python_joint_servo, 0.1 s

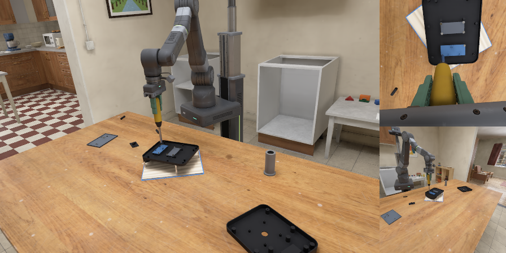R joints -40 34 80 -2 66 -84, 496 277 242, 2 -1 -100, 82 57 1, 34. Torso joints 449. Base. Camera 931 1305 630, -46 -79 -40, -85 53 -8
arm.servo_j([-0.702, 0.593, 1.389, -0.031, 1.155, -1.464])
arm.gripper.move(0.034)
torso.move(0.449)
base.move(0.000, 0.000, 0.000)

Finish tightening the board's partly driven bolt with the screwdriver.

arm.servo_j([-0.704, 0.579, 1.373, -0.031, 1.186, -1.461])
arm.gripper.move(0.000)
